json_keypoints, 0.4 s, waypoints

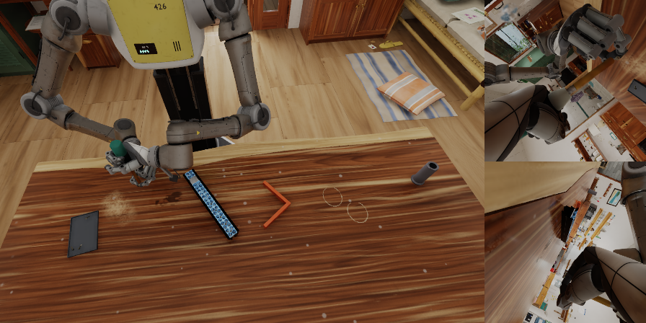R 484 -134 87, 95 -23 -22, 24 97 2, 0, tips 19 45 122, 20 56 123, 7 48 72, -11 45 64. L 513 -179 243, 50 -87 -1, 87 49 7, 0, tips 22 -64 116, 22 -41 73, 6 -40 73, -10 -37 66. Base. Camera 954 203 869, -56 4 -83, 11 99 -2
{"right": {"points": [370.0, -106.2, 113.6, 481.3, -143.3, 86.4, 486.1, -123.8, 86.8], "thumb": [18.7, 44.5, 122.0], "index": [19.6, 56.4, 123.0], "middle": [7.0, 47.9, 71.9], "ring": [-11.0, 44.6, 63.9]}, "left": {"points": [453.8, -74.6, 243.2, 521.9, -173.9, 243.2, 504.6, -183.8, 241.9], "thumb": [22.4, -63.6, 115.6], "index": [21.8, -40.5, 72.9], "middle": [6.0, -39.6, 72.7], "ring": [-10.3, -36.7, 66.0]}, "base": [0.0, 0.0, 0.000]}

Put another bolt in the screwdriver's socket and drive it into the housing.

{"right": {"points": [369.8, -106.9, 115.8, 481.1, -143.9, 88.7, 485.9, -124.5, 89.0], "thumb": [16.7, 48.7, 120.2], "index": [20.0, 53.7, 121.7], "middle": [6.9, 48.0, 71.9], "ring": [-11.0, 44.7, 63.8]}, "left": {"points": [446.1, -78.6, 241.0, 519.8, -173.7, 245.2, 503.1, -184.6, 243.4], "thumb": [23.5, -71.1, 110.9], "index": [21.8, -47.5, 61.9], "middle": [5.7, -49.6, 63.8], "ring": [-11.1, -44.7, 58.2]}, "base": [0.1, -0.1, 0.000]}
